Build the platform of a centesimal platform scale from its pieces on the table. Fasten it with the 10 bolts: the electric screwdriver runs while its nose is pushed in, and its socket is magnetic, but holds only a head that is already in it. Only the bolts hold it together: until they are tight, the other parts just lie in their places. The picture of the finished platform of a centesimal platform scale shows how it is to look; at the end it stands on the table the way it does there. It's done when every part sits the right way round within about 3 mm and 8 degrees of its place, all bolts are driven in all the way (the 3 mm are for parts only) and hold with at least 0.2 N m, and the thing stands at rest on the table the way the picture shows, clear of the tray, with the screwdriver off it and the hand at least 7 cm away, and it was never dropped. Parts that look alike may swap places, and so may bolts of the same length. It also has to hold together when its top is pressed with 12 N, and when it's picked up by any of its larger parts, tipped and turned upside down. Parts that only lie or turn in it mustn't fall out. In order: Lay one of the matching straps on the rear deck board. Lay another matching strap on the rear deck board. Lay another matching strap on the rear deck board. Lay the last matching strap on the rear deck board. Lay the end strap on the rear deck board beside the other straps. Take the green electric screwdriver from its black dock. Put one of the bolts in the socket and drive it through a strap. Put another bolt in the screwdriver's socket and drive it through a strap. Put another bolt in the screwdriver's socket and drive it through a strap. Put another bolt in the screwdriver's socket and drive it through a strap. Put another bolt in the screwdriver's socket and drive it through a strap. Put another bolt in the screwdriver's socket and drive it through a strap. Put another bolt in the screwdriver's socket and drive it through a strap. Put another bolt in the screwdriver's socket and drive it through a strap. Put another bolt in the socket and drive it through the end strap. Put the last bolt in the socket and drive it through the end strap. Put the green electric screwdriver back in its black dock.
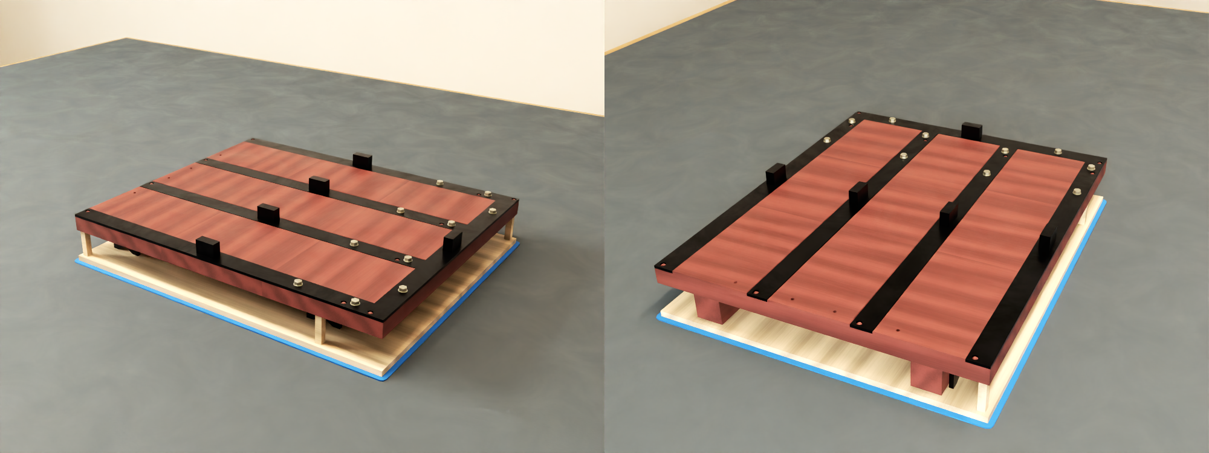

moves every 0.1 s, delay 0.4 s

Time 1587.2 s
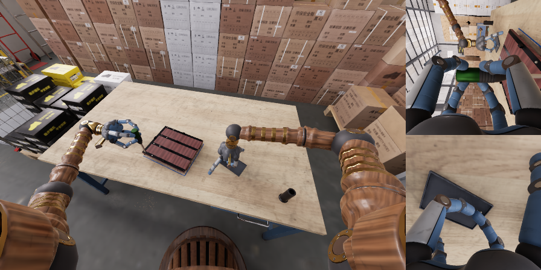C551 R538706364500600500441500581000t500490663i634500666m500510663r362500664e628603323 L408654376599501483487568428039t500531676i530502677m499472676r472498676e367637288 E500550

Rm500499500 Lt497479488
Rt500499500m500501500r499500500 Lt497479488
Lt497479488
Rt500498500m500502500 Lt497479488
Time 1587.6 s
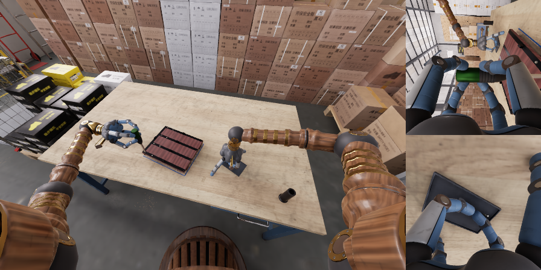C551 R541709363500600500441500581000t500490663i634500666m500510663r362500665e630604321 L408654376599501483487568428039t500531676i530502677m499472676r472498676e367637288 E500550

Rt500496500i505500497m500505500r496500497 Lt497479488
Ri508500494m500504500r494500495 Lt497479488
Ri508500494r494500495 Lt497479488
Ri505500495 Lt497479488
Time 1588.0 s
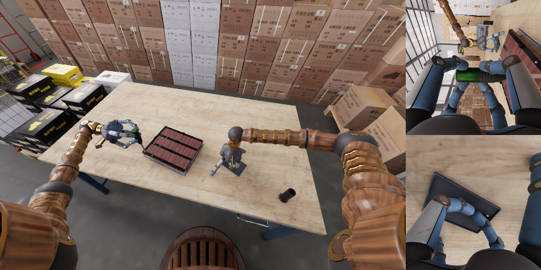C551 R541708363500600500441500581002t500489663i634500666m500510663r363500665e630604321 L408654376599501483487568428039t500531676i530502677m499472676r472498676e367637288 E500550

Rr496500496 Lt497479488
Ri505500496 Lt497479488
R501495499 Lt497479488
R502489499i505500496r495500496 Lt497479488
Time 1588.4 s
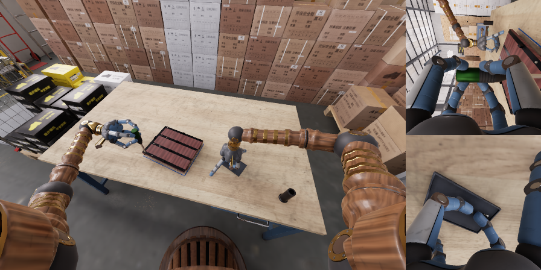C551 R541708363500600500441500581010t500486663i641500662m500514663r358500661e630604321 L408654376599501483487568428039t500531676i530502677m499472676r472498676e367637288 E500550

R505484501i504500496r495500496 Lt497479488
R508482504i502500498 Lt497479489
R509484505r500500499 Lt497479489
R508487504 Lt497479488
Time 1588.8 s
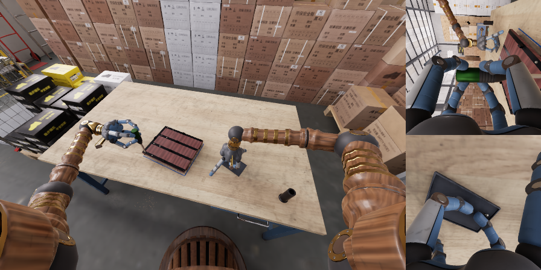C551 R541706363500600500441500581010t500486663i644500660m500514663r357500661e631603321 L408654376599501483487568428039t500531676i530502677m499472676r472498676e367637288 E500550

R505493502r498500498 Lt497479488
Rr497500497 Lt497479488
Rr497500497 Lt497479488
R501499499r495500496 Lt497479488
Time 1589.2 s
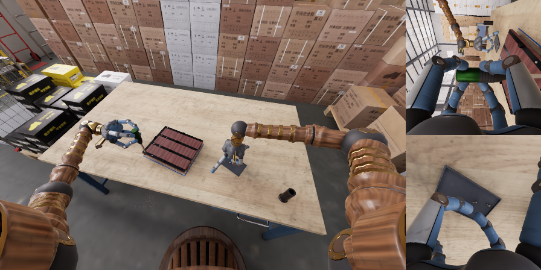C551 R544700365500600500441500581010t500486663i646500658m500514663r356500660e633599321 L408654376599501483487568428039t500531676i530502677m499472676r472498676e367637288 E500550

Rr497500497 Lt497479488
Lt497479488
Rr495500496 Lt497479488
Rr497500497 Lt497479488
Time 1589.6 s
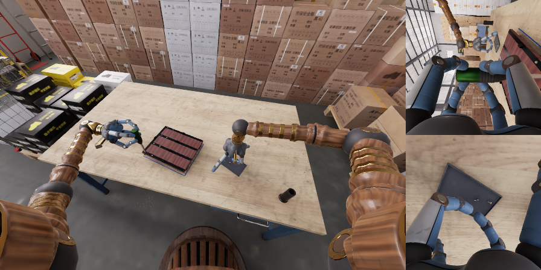C551 R544699366500600500441500581010t500486663i646500658m500514663r359500662e633598320 L408654376599501483487568428039t500531676i530502677m499472676r472498676e367637288 E500550

Lt497479488
Rr495500496 Lt497479488
Rr497500497 Lt497479488
Lt497479488
Rr495500496 Lt497479489
Rr497500497 Lt497479489
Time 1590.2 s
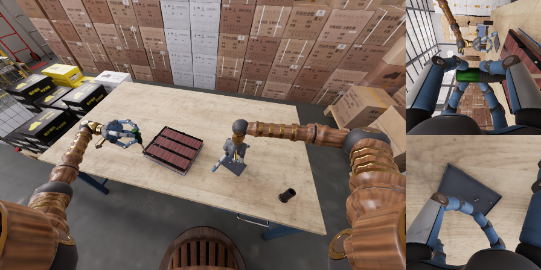C551 R544699366500600500441500581010t500486663i646500658m500514663r358500661e633598320 L408654376599501483487568428039t500531676i530502677m499472676r472498676e367637288 E500550

Lt497479488
Rr495500496 Lt497479488
Rr497500497 Lt497479488
Lt497479488
Rr495500496 Lt497479488
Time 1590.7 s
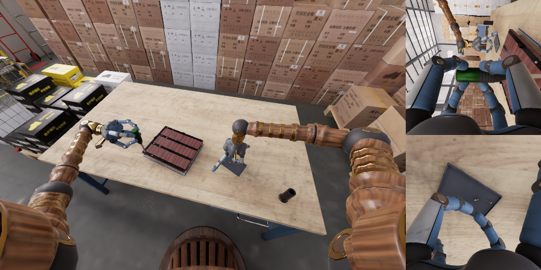C551 R544699366500600500441500581010t500486663i646500658m500514663r358500661e633598320 L408654376599501483487568428039t500531676i530502677m499472676r472498676e367637288 E500550

Rr497500497 Lt497479488
Lt497479488
Rr495500496 Lt497479488
Rr495500496 Lt497479488
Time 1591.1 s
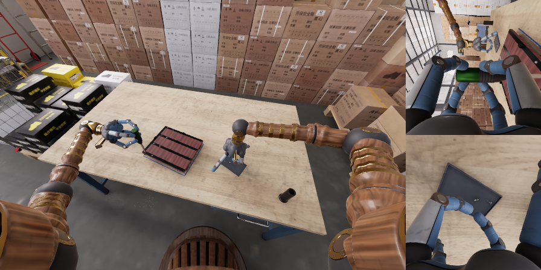C551 R544699366500600500441500581010t500486663i646500658m500514663r359500662e633598320 L408654376599501483487568428039t500531676i530502677m499472676r472498676e367637288 E500550

Lt497479488
Rr496500497 Lt497479488
Lt497479488
Lt497479488
Lt497479489
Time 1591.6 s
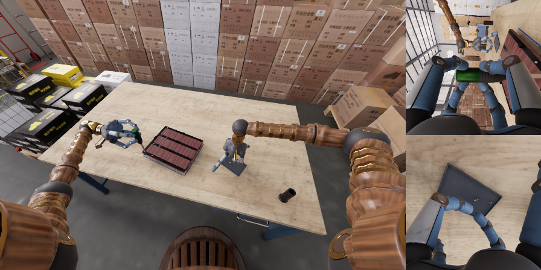C551 R544699366500600500441500581010t500486663i646500658m500514663r356500660e633598320 L408654376599501483487568428039t500531676i530502677m499472676r472498676e367637288 E500550

Lt497479489
Lt497479488
Lt497479488
Lt497479488
Lt497479488
Lt497479488
Lt497479488
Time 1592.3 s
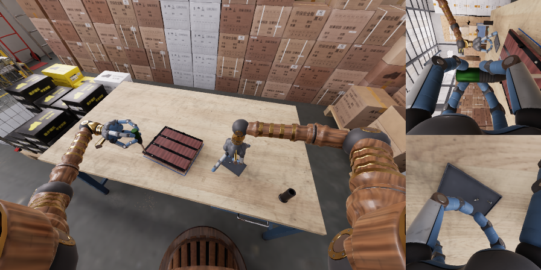C551 R544699366500600500441500581010t500486663i646500658m500514663r355500658e633598320 L408654376599501483487568428039t500531676i530502677m499472676r472498676e367637288 E500550

Lt497479488
Lt497479488
Lt497479488
Lt497479488
Lt497479488
Lt497479488
Lt497479488
Lt497479489
Lt497479489
Lt497479488
Lt497479488
Lt497479488
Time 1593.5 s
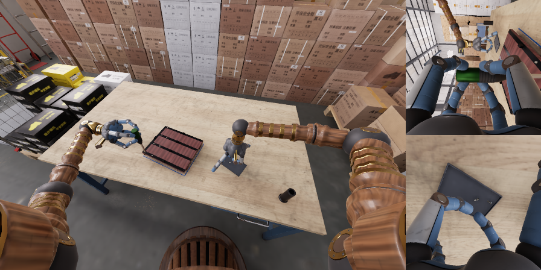C551 R544699366500600500441500581010t500486663i646500658m500514663r355500658e633598320 L408654376599501483487568428039t500531676i530502677m499472676r472498676e367637288 E500550

Lt497479488
R501500499500501500500 Lt497479488
R500503499500505500500e497502502 Lt497479488
R499507498500510500500 Lt497479488
R498511497501515500500 Lt497479488
R498513496501518500500 Lt497479488
R499513496500517500500 Lt497479488
R499512497500513500500 Lt497479488
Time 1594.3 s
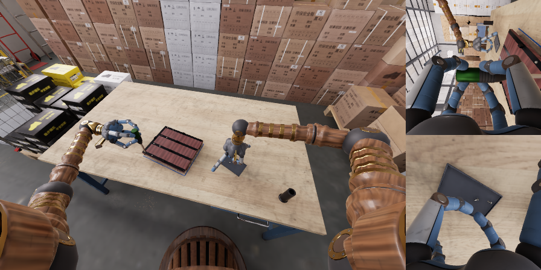C551 R544700366500600500444500583010t500486663i646500658m500514663r355500658e633598321 L408654376599501483487568428039t500531676i530502677m499472676r472498676e367637288 E500550

R499510498500507500500 Lt497479488
R500508499e497503502 Lt497479488
R501506499500501500500 Lt497479489
R501505499 Lt497479489
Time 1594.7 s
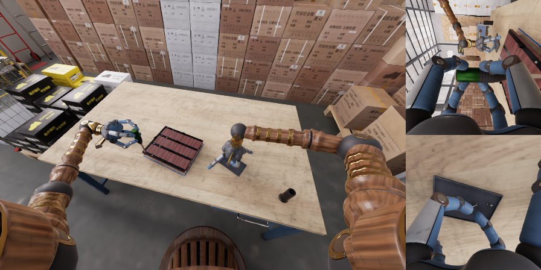C551 R543705365500600500466500594010t500486663i646500658m500514663r355500658e632605318 L408654376599501483487568428039t500531676i530502677m499472676r472498676e367637288 E500550

R501503499 Lt497479488
Rt500499501 Lt497479488
Rm500501502 Lt497479488
Rt500501502m500500502 Lt497479488
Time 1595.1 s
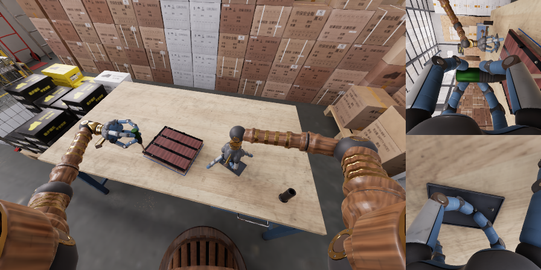C551 R543709365501600500473500596009t500486662i646500658m500514662r355500658e631608318 L408654376599501483487568428039t500531676i530502677m499472676r472498676e367637288 E500550

Rt500504501m500497501 Lt497479488
Rm500496501 Lt497479488
Rt500504501m500496501 Lt497479488
Rt500504501m500497501 Lt497479488
Rm500497501 Lt497479488
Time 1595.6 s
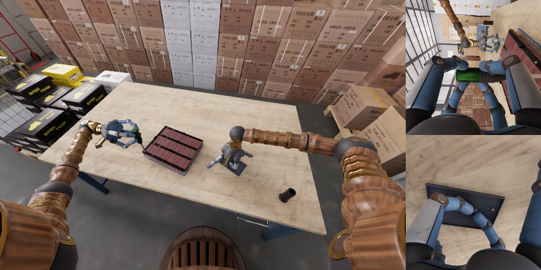C551 R543709365501600500473500596007t500487662i646500658m500513662r355500658e631608318 L408654376599501483487568428039t500531676i530502677m499472676r472498676e367637288 E500550

Rt500500499i498500502m500498499r501500500 Lt497479488
Rt500499500i494500505r502500502 Lt497479488
Rr503500503 Lt497479488
Ri495500504r501500501 Lt497479488
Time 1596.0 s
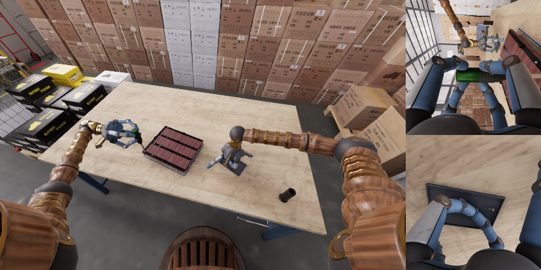C551 R543709365501600500473500596000t500492662i646500658m500509662r355500658e631608318 L408654376599501483487568428039t500531676i530502677m499472676r472498676e367637288 E500550

Ri495500504m500499500r502500501 Lt497479489
Ri495500504 Lt497479489
Ri495500503r501500501 Lt497479488
Ri497500502r505500503 Lt497479488
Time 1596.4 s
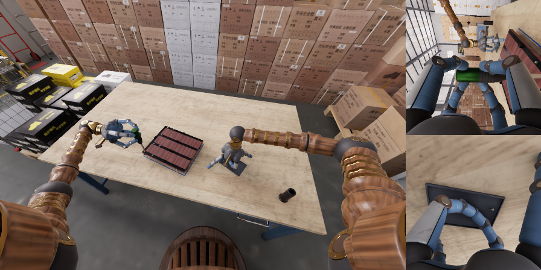C551 R543709365501600500473500596000t500492661i641500662m500508661r359500662e631608318 L408654376599501483487568428039t500531676i530502677m499472676r472498676e367637288 E500550

Ri497500502 Lt497479488
R501501498i497500502r502500502 Lt497479488
R501500498r502500501 Lt497479488
R501499498 Lt497479488
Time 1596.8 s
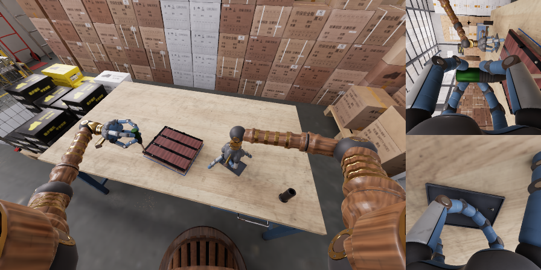C551 R543709365500600500473500596000t500492661i637500665m500508661r360500663e631608318 L408654376599501483487568428039t500531676i530502677m499472676r472498676e367637288 E500550

R501497499r498500499 Lt497479488
R500495499t500501500 Lt497479488
R500494499 Lt497479488
R501493499 Lt497479488
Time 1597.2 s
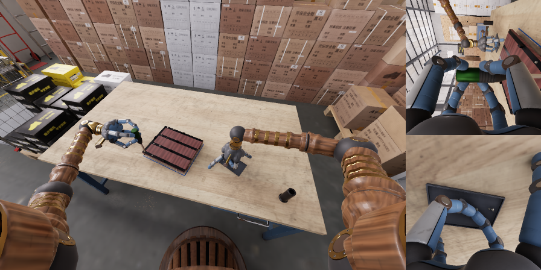C551 R543709365500600500473500596000t500492662i636500665m500508662r364500666e631608318 L408654376599501483487568428039t500531676i530502677m499472676r472498676e367637288 E500550

R501493499m500498499 Lt497479488
R501495499 Lt497479488
R500496499 Lt497479489
Lt497479489
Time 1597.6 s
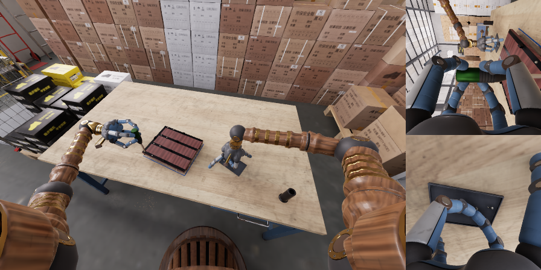C551 R543707365501600500473500596000t500492662i634500666m500508662r363500665e631607318 L408654376599501483487568428039t500531676i530502677m499472676r472498676e367637288 E500550

Lt497479488
Lt497479488
Lt497479488
Lt497479488
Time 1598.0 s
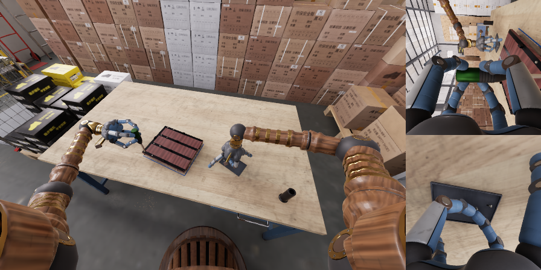C551 R543705364501600500473500596000t500493662i634500666m500508662r362500665e632606318 L408654376599501483487568428039t500531676i530502677m499472676r472498676e367637288 E500550

Lt497479488
Lt497479488
Lt497479488
Lt497479488
Lt497479488
Lt497479488
Lt497479488
Lt497479488
Lt497479489
Lt497479489
Lt497479488
Lt497479488
Lt497479488
Lt497479488
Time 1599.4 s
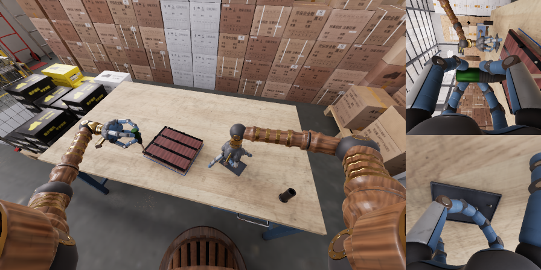C551 R543705364501600500473500596000t500493662i634500666m500508662r362500665e632606318 L408654376599501483487568428039t500531676i530502677m499472676r472498676e367637288 E500550

Lt497479488
Lt497479488
Lt497479488
Lt497479488
Lt497479488
Lt497479488
Lt497479488
Lt497479489
Lt497479489
Lt497479488
Lt497479488
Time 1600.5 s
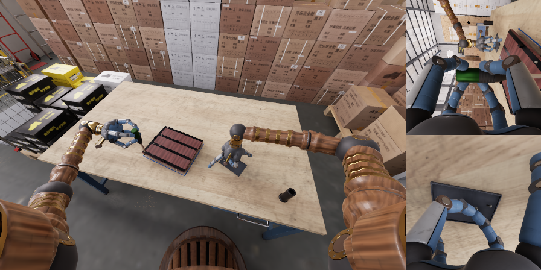C551 R543705364501600500473500596000t500493662i634500666m500508662r362500665e632606318 L408654376599501483487568428039t500531676i530502677m499472676r472498676e367637288 E500550

Lt497479488
Lt497479488
Lt497479488
Lt497479488
Lt497479488
Lt497479488
Lt497479488
Lt497479488
Lt497479488
Lt497479488
Lt497479489
